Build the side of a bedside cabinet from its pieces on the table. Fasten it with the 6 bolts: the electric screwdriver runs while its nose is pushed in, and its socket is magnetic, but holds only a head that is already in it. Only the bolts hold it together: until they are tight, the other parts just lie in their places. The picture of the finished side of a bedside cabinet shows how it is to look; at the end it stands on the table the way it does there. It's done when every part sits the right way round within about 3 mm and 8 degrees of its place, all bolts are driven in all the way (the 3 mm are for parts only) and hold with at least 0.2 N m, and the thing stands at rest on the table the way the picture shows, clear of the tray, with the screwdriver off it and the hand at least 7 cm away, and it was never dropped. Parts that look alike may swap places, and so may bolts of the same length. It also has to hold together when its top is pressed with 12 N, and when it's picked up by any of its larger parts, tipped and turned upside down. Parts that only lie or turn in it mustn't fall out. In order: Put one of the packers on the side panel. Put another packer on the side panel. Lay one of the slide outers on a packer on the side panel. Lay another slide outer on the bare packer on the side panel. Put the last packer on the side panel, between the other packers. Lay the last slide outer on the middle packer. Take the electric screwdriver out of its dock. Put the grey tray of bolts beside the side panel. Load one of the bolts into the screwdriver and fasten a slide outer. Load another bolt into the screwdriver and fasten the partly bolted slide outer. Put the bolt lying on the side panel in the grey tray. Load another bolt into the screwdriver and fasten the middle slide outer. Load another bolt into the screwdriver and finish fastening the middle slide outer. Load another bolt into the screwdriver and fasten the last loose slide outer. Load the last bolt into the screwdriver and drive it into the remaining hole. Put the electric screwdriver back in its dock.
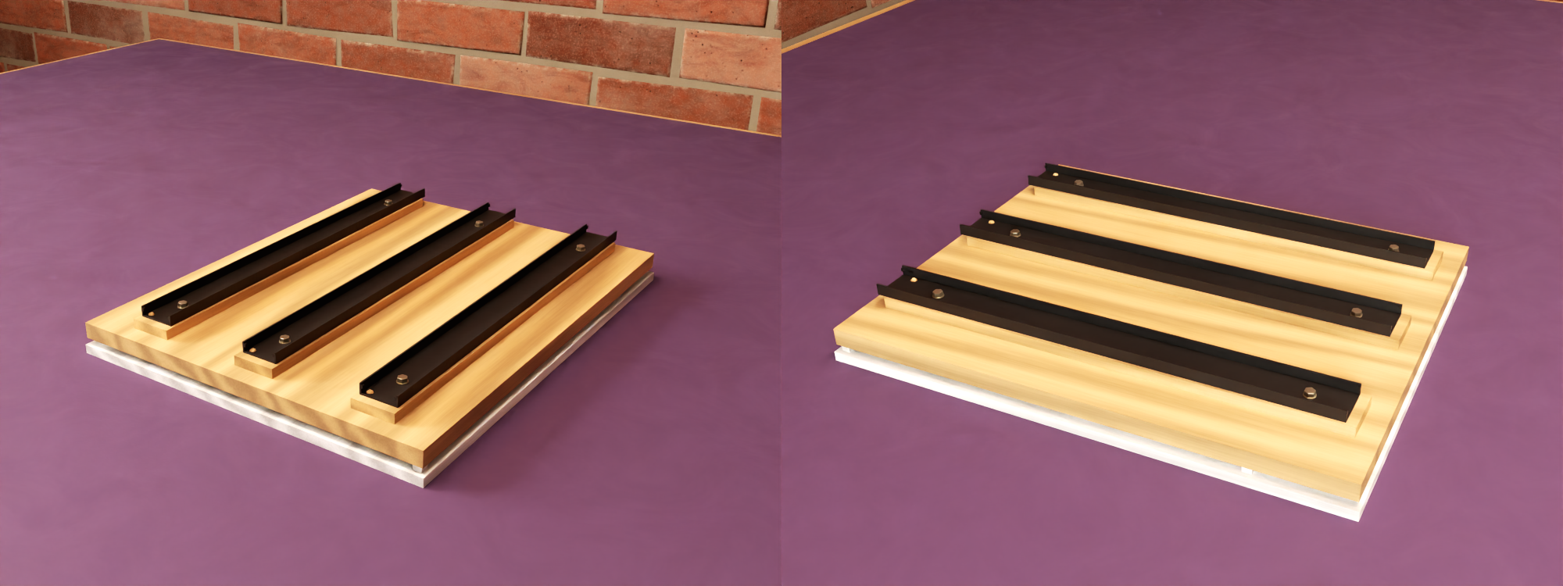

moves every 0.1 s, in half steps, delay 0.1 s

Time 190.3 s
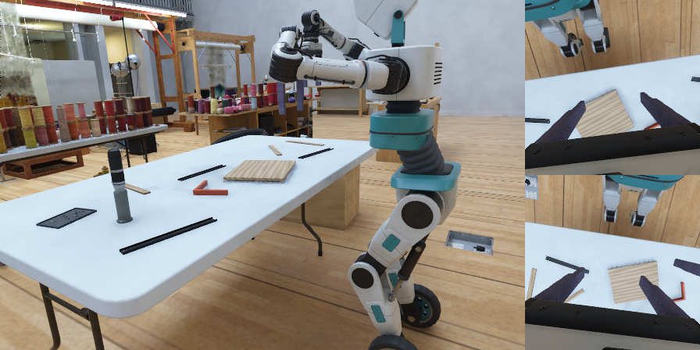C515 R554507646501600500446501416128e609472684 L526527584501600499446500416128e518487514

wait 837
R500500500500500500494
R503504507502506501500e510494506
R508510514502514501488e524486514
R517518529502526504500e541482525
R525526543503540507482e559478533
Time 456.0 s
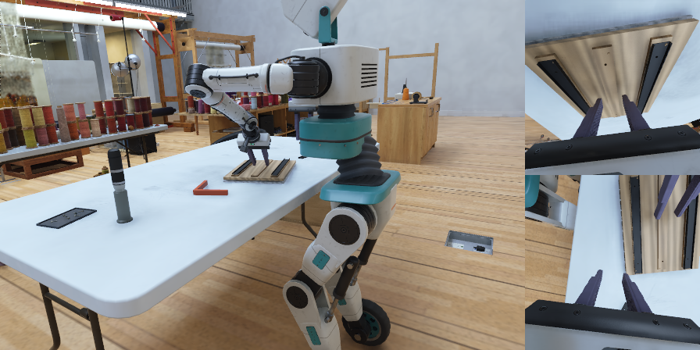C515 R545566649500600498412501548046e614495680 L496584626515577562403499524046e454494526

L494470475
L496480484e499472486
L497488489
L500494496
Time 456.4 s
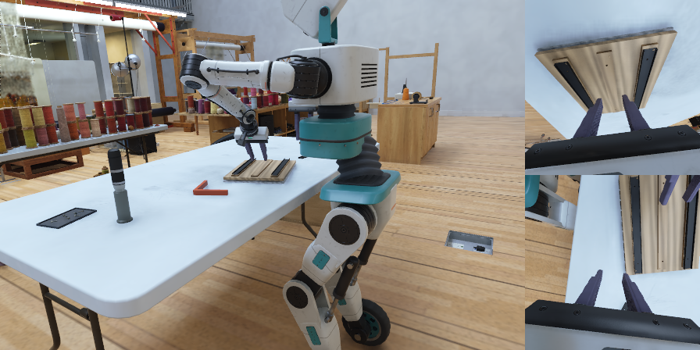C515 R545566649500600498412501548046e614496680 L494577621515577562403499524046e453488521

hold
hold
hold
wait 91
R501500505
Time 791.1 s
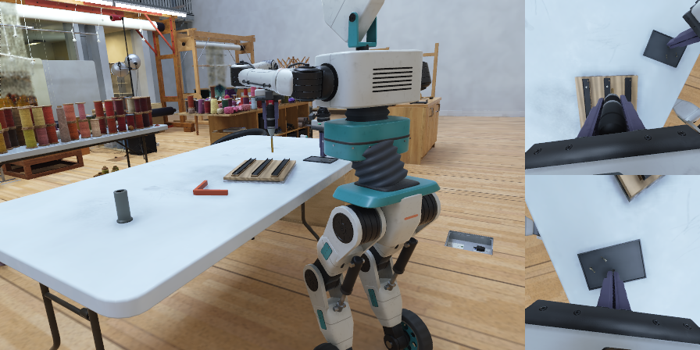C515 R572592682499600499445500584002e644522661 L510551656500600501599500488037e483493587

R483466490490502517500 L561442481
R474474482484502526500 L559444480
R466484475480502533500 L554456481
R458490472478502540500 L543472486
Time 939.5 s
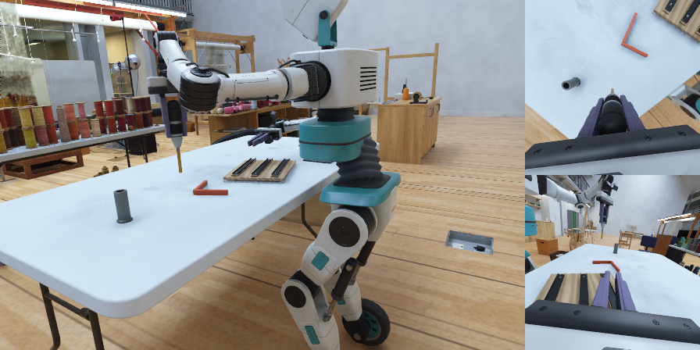C515 R485567645448514416415501553013e587544669 L435535517499600500592501539037e465500458

hold
hold
hold
hold
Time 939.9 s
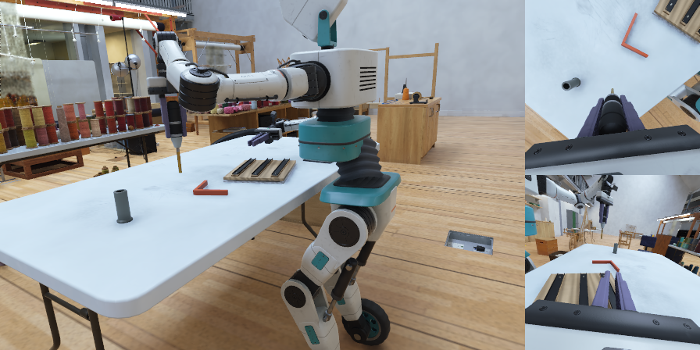C515 R484566645447514416415500553013e587544669 L434535517500600500592500539037e465500458

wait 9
L496498500
L488498497
L473496495
L456496492
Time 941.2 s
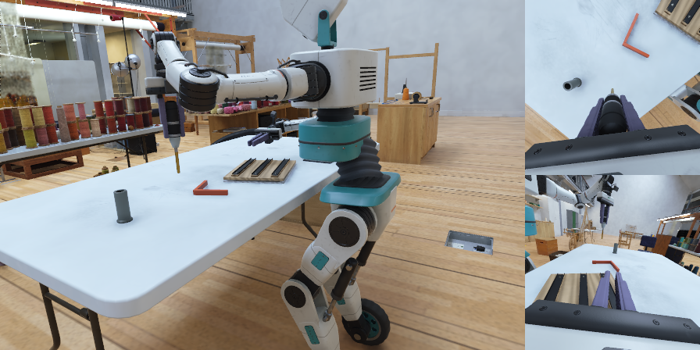C515 R484566645447514416415500553013e587544669 L432535517500600500592500539037e465500459

L439496489
L427496486e488486521
Re500500500 L420496485e487474522
L418496485e483472527
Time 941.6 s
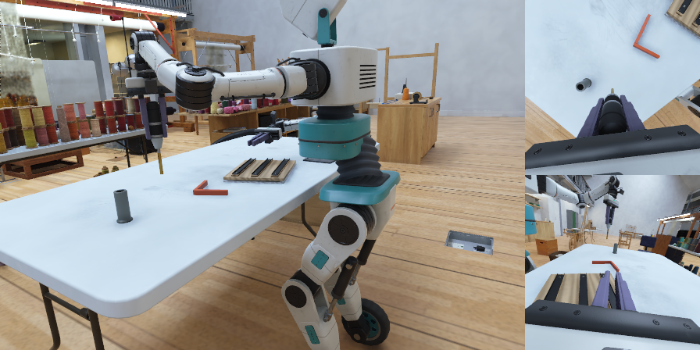C515 R484566645447514416415500553013e587543669 L418535514501600500592499539037e462499463

Re503508502 L416494484
L415494486501502503500e478482545
Re502504501 L420496485
L431492486e483480548
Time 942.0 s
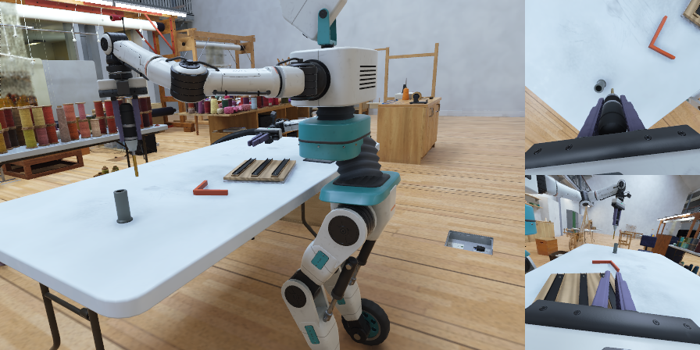C515 R484566645447514416415500553013e587544669 L400535511501600501592499538037e458495471

L446498488
L460492492
L477496495
L490496501
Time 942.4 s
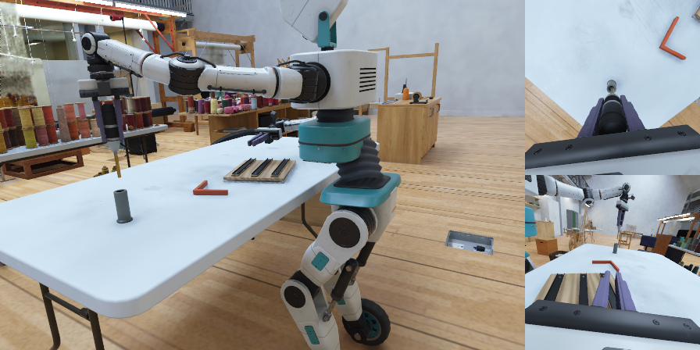C515 R484566645447514416415500553013e587545669 L389535508500600501592499538037e454492481

L497496501
hold
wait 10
L503498499
L505500496
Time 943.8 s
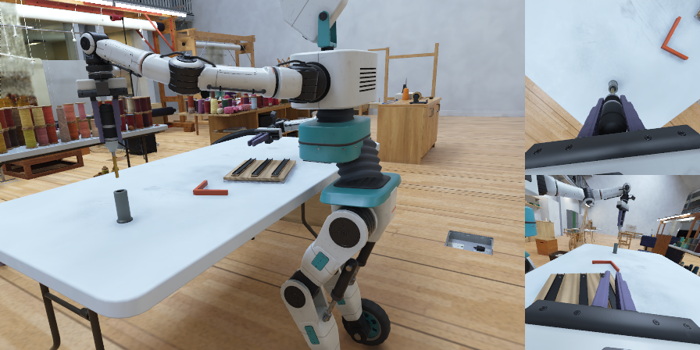C515 R484566645447514416415500553013e587545669 L388535508500600501592500538037e454491482

L504506493
L504512493
L505522496
L504530498
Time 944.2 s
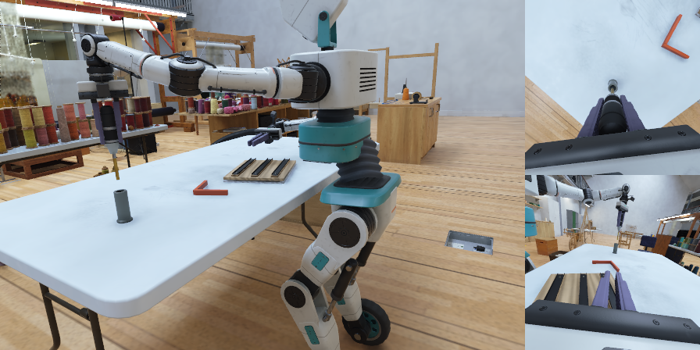C515 R484566645447514416415500553013e587545669 L389537507500600500592500538037e454493480

L501536498
L501542498
L500546500
L500548500
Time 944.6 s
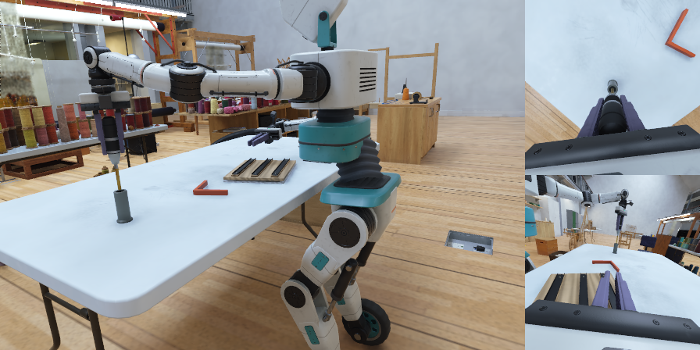C515 R484566645447514416415500553013e587545669 L389545507500600500592500538037e455497477

L501548498
L501546498
L500540500
L502534501
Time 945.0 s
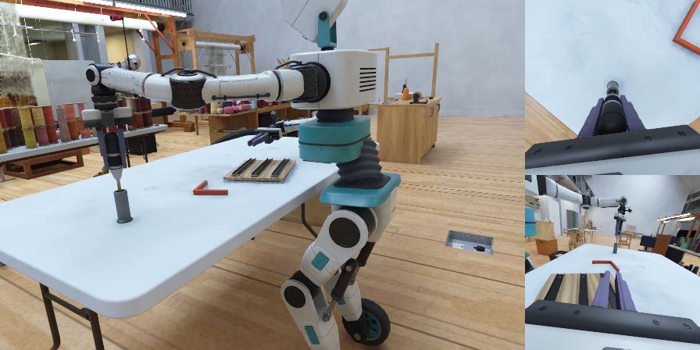C515 R484566645447514416415500553013e587545669 L389557506500600500592500538037e456501475

L502524501
L500514500
L500508500
L499504502
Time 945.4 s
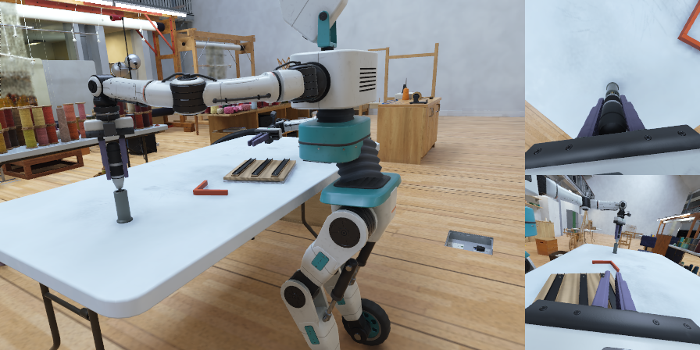C515 R484566645447514416415500553013e587545669 L389563507500600501592500538037e456504475

L498502499
L499500497
L503498499
L504498500
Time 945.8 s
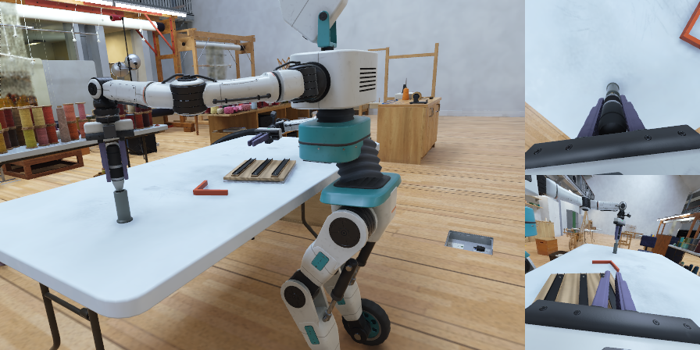C515 R484566645447514416415500553013e587545669 L389564506500600501592500538037e456504474

L503498502
L498500503
hold
L498498499
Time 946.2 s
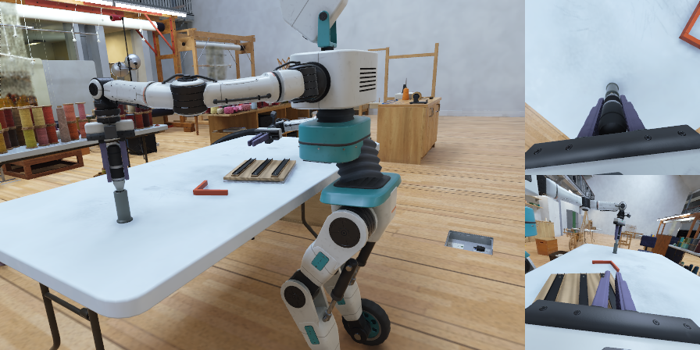C515 R484566645447514416415500553013e587545669 L389565507500600501592500538037e456504475

L499502497
L503504499
L503506499
L503504499
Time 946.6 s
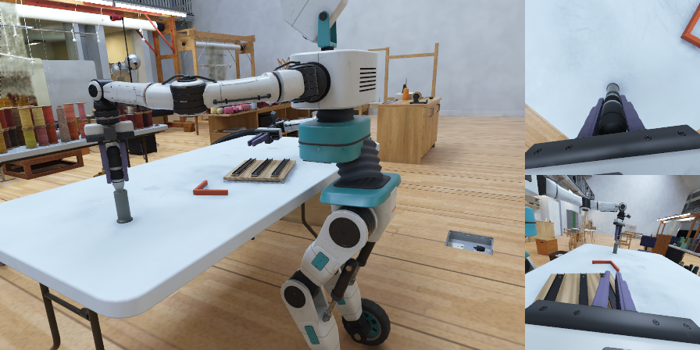C515 R484566645447514416415501553013e587545669 L389566507500600501592500538037e456505475

L500502500
hold
hold
hold
